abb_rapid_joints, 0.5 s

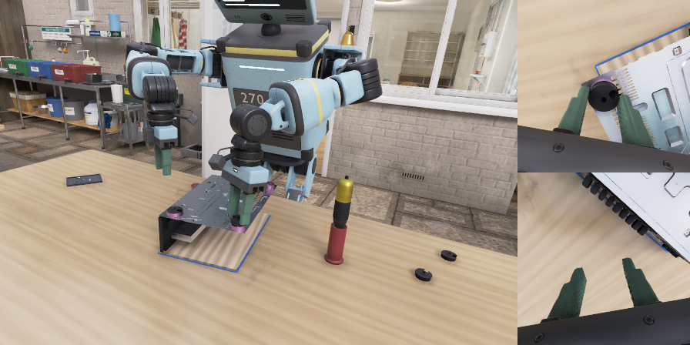R joints 115 17 -104 76 -84 78 -93, 561 -80 167, 0 0 -100, 48 88 0, 46. L joints 114 26 -110 66 -82 68 12, 634 203 135, 10 -3 -99, -46 -89 -2, 36. Torso joints 447. Base. Camera 1206 522 480, -84 -41 -35, -45 89 5
T_ROB_R: MoveAbsJ [115.1,17.1,-103.6,76.5,-84.0,78.4,-92.9], vmax, fine, tool0;
T_ROB_R: g_MoveTo 46.0;
T_ROB_L: MoveAbsJ [114.2,25.6,-110.4,65.7,-81.6,67.8,11.8], vmax, fine, tool0;
T_ROB_L: g_MoveTo 35.9;
Set_torso [446.7];
Set_base [0.0,0.0,0.0];

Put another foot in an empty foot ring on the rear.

T_ROB_L: MoveAbsJ [112.8,20.5,-110.2,56.6,-78.5,74.3,7.3], vmax, fine, tool0;
T_ROB_L: g_MoveTo 0.0;
